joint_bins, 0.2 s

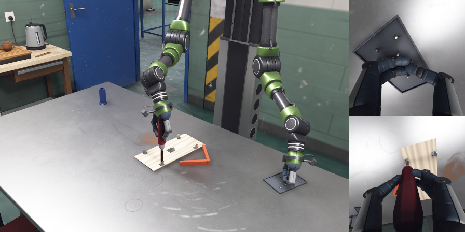R joints -25 32 54 34 -62 120, 620 91 157, 0 1 -100, -26 -97 -1, 19, tips 0 -18 145, 12 18 146, -12 18 146. L joints 53 0 73 26 -37 143, 363 539 2, 4 -2 -100, 85 53 3, 0, tips 0 5 127, 12 -4 129, -12 -3 129. Torso joints 753. Base. Camera 1447 882 836, -67 -59 -46, -67 75 2

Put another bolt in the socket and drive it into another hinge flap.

128 128 128 128 128 128 9 128 128 128 128 128 128 128 128 128 127 126 134 125 124 132 0 128 128 128 128 128 128 128 128 128 128 128 128 128
